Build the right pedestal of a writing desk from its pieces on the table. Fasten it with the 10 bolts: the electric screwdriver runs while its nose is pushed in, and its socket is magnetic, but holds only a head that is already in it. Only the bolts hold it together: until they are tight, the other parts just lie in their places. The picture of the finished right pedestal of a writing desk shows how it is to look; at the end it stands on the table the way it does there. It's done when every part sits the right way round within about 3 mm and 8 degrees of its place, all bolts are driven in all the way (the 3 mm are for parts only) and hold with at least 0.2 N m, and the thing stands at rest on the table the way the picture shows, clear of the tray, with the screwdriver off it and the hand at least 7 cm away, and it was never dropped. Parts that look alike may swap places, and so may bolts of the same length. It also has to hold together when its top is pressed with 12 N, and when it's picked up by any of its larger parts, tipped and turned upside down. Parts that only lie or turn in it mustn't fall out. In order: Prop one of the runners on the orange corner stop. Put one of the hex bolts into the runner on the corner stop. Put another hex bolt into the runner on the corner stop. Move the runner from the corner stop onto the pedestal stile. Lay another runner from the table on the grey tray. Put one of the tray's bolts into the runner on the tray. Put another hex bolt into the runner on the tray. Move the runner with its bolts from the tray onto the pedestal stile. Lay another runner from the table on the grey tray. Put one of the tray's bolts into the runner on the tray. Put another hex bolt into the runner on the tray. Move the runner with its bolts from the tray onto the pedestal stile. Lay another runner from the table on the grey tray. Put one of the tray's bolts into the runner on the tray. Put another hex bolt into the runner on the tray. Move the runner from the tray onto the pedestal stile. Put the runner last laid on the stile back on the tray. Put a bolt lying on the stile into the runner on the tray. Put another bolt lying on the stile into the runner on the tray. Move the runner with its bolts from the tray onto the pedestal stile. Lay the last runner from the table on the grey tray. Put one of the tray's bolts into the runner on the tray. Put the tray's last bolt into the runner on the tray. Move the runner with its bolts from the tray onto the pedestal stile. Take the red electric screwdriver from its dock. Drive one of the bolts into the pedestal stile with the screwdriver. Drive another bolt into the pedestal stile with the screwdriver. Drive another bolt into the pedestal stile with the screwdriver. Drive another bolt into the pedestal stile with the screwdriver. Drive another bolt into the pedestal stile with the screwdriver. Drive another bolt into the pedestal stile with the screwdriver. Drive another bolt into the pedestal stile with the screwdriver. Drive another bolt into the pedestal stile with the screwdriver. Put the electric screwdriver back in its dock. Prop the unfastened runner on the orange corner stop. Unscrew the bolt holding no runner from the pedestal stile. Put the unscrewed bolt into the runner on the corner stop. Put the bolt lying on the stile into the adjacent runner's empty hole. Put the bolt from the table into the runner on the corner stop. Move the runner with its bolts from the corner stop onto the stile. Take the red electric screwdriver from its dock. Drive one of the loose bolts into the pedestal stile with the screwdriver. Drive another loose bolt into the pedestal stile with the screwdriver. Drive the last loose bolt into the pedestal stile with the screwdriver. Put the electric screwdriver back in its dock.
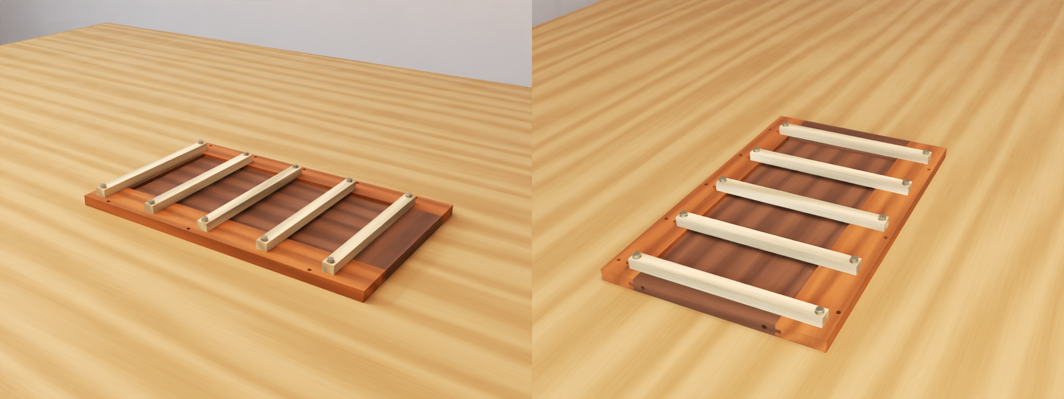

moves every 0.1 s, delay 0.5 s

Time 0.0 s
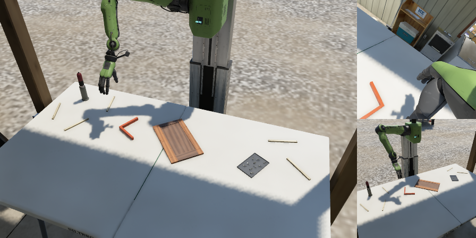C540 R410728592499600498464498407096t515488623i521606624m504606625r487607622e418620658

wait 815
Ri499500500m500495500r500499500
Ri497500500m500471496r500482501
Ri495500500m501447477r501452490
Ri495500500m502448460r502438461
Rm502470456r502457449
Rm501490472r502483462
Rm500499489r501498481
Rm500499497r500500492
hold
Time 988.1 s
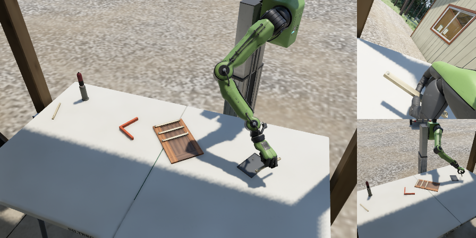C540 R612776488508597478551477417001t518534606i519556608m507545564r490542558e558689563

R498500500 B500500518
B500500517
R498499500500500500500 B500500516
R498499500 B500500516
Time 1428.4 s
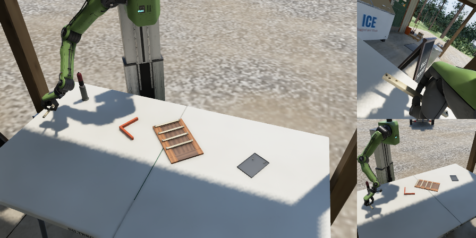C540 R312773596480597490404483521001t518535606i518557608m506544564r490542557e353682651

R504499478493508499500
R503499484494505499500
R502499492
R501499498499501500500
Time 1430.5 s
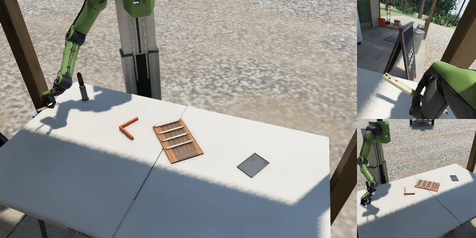C540 R307773606478594474414494551001t518535606i518557608m507544564r490542557e353689665

R514496485500496498500 B500500541
R515496485500495498500 B500500549
R516497484500496498500 B500500556
R515498486500496498500 B500500563
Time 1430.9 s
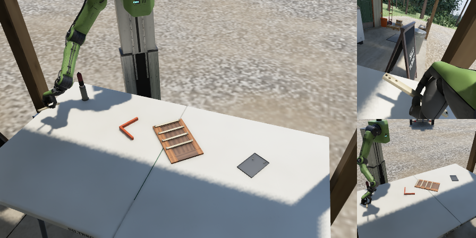C540 R312773600480594473412495547001t518535606i518557608m507544564r490542557e354690665

R514498489500496498500 B500500569
R513497492500497498500 B500500574
R512497494500498498500 B500500577
R510499496500498499500t500504498i501496498 B500500579
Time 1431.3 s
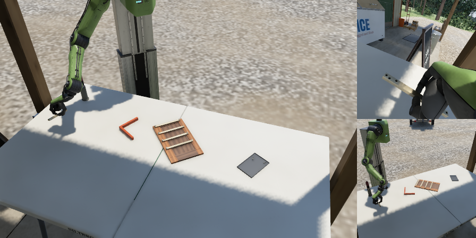C540 R336772577490595470404498528001t518535606i518557608m507544564r490542557e364690650

R507499497500498499500 B500500581
R505499499 B500500581
B500500579
R499500501 B500500576
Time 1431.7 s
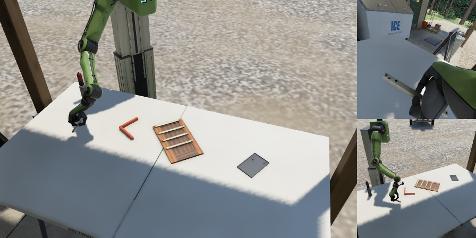C540 R369771557499595469400501504001t518535606i518557608m507544564r490542557e376691638

R495500501500501501500 B500500572
R492501501 B500500567
R490501500499502501500 B500500561
R487501500499503501500 B500500554
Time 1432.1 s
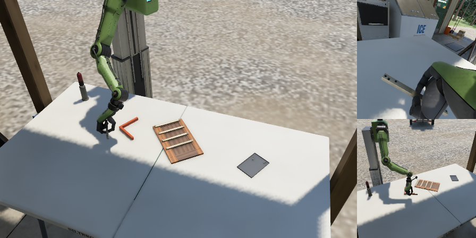C540 R416771543509595471403502475000t517535606i519557608m506544564r490542557e402691622

R485502500499503501500 B500500546
R483502500498503501500 B500500538
R481502499498504501500 B500500529
R479502498498504501500 B500500519
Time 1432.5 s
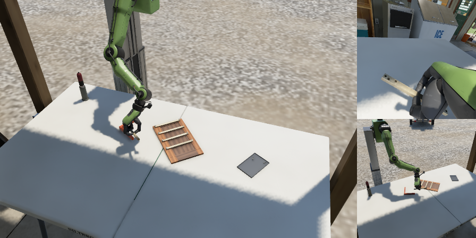C540 R448771541513595473410500457000t517535606i519557608m506544564r490542557e420691616

R477503498498504502500 B500500509
R477503498498504501500 B502500502
R481503499498504501500 B507500499
R488502499 B513500499
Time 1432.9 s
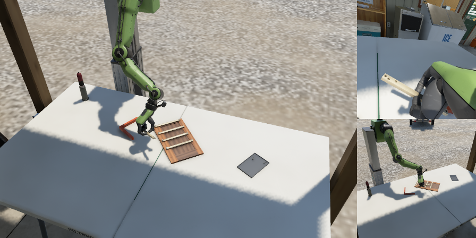C540 R461772542514595471413498451000t517535606i519557608m506544564r490542557e429690614

R495501499 B518500499
R500500500500501501500 B524500499
B530500499
R501500500 B536500500
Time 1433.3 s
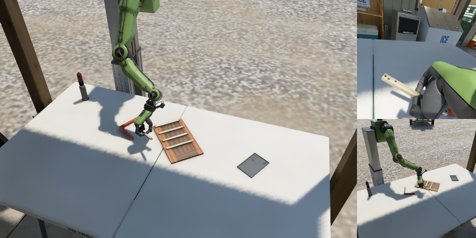C540 R455773542511594468411495455000t517535606i519557608m506544564r490542557e428690613

B541500500
B546500500
B551500499
B555500499
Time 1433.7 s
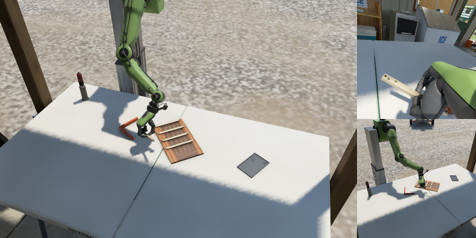C540 R463773538510594467410494457000t517535606i519557608m506544564r490542557e437689610

R500500500 B558500499
R501500500 B562500500
B565500500
Rt501504498 B568500499
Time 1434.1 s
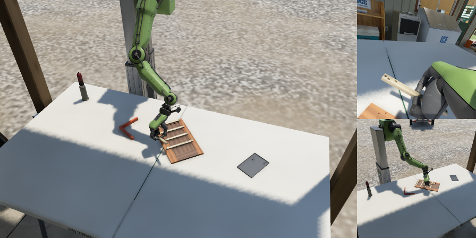C540 R481773532510594467410494457000t517535606i519557608m506544564r490542557e456689604

R500500500 B570500499
R499500500 B571500499
B572500499
B573500499
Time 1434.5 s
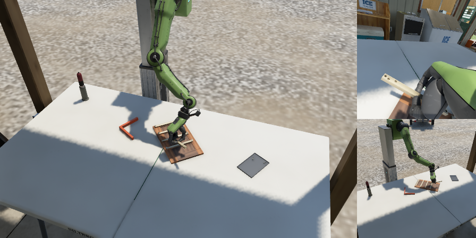C540 R507773524510594467410494457000t517535606i519557608m506544564r490542557e482689596

B574500499
B573500499
Rt501504499 B572500499
B571500499
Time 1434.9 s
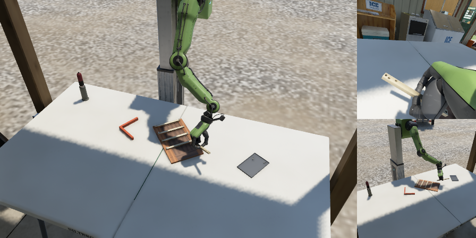C540 R536773515509594467410494457000t518535606i519557608m506544564r490542557e511689587

R501499501 B569500500
B566500500
B564500499
R498500500 B561500499
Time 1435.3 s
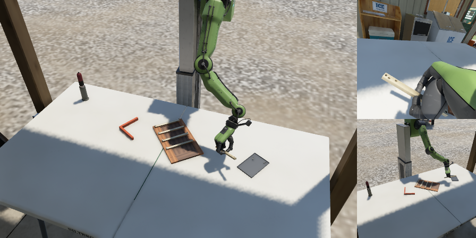C540 R566773505509594467410494458000t518535606i519557608m506544564r490542557e541689577

B557500499
R499500500 B553500500
R500499501 B548500500
R500499501 B544500500
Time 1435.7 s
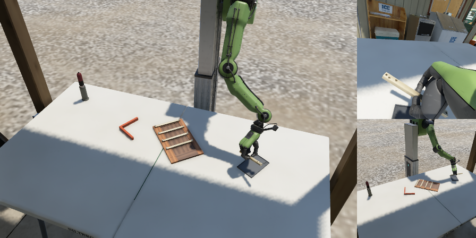C540 R594773497509594467410494458000t518535606i519557608m506544564r490542557e569689569

B539500499
R498500500 B533500499
B528500500
R499499501 B522500500
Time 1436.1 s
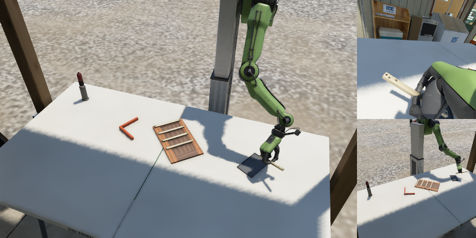C540 R617773489509594467410494458000t518535606i519557608m506544564r490542557e592689562

R500499501 B516500500
B510500500
hold
R498500500 B501500495
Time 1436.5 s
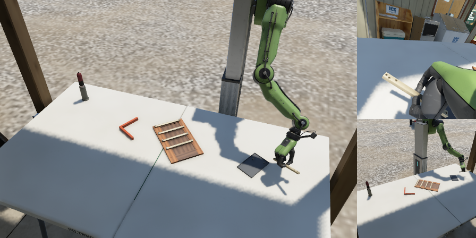C540 R630773485509594467409494458000t518535606i519557608m506544564r490542557e606689557

R492501500499501500500 B500500486
R484502500498502501500 B500500475
R479503500498503501500t500504498 B500500464
R476503501498504501500 B500500454
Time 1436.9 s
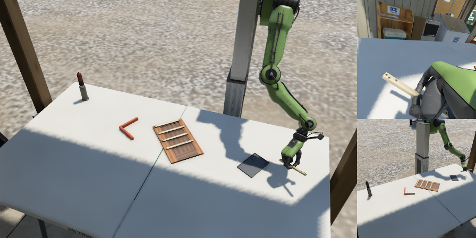C540 R635773483509594467409494458000t518535606i519557608m506544564r490542557e610689555

R475503502498504501500 B500500446
R476503503498504501500 B500500438
R479503504498504501500 B500500432
R483502505499503501500 B500500427
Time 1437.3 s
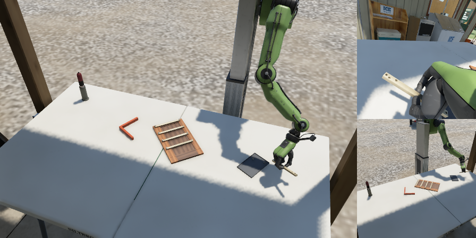C540 R618774483505593465406492467000t518535606i519557608m506544564r490542557e602689557

R486501505499502501500 B500500424
R489501505499502501500 B500500422
R493501504 B500500421
R497500502 B500500422
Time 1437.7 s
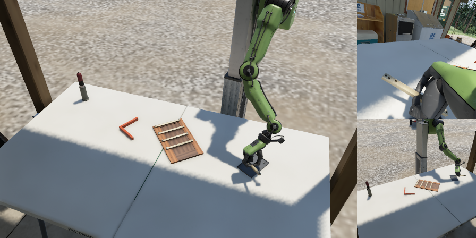C540 R582775489495593462401490488000t518535606i519557608m506544564r490542557e587688562

R500499501 B500500425
R504499498 B500500429
R507498495501499500500 B500500435
R510498492501498499500 B500500442
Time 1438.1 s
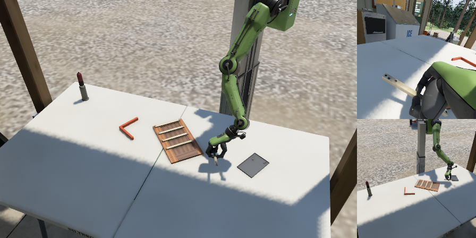C540 R536776509483592464402489517000t518535606i519557608m506544564r490542557e561688578

R512497489500497499500 B500500451
R513497487500497499500 B500500460
R514496484501497498500 B500500470
R516496482501496498500 B500500480
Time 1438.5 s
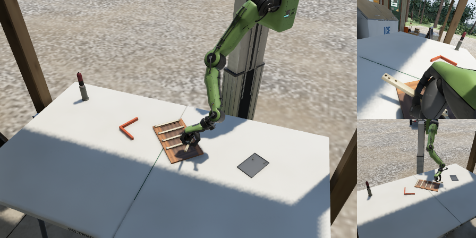C540 R508776531476592469408489537000t518535606i519557608m506544564r490542557e547688593

R517496481500496498500 B500500491
R517496482500496498500
R514497485500496498500
R510498490
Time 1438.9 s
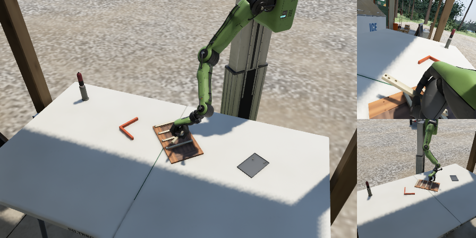C540 R498775541476593472411491545000t518535606i519557608m506544564r490542557e541688602

R505499495500499499500
R502500499
hold
hold
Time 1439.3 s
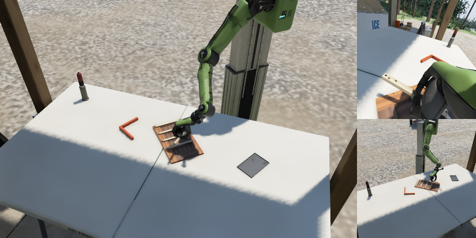C540 R504773535481594471409494541000t518535606i519557608m506544564r490542557e542689601

Rt501504498
hold
hold
hold
hold
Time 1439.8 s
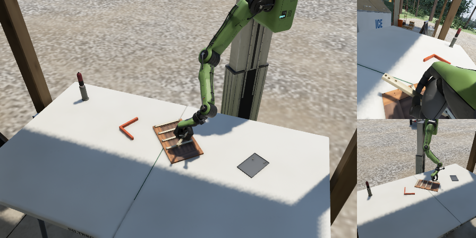C540 R505773534482594471408494540000t518535606i519557608m506544564r490542557e543689600

R501499500
R503497503501502501500
R507495507502504501500
R515500513503506500500
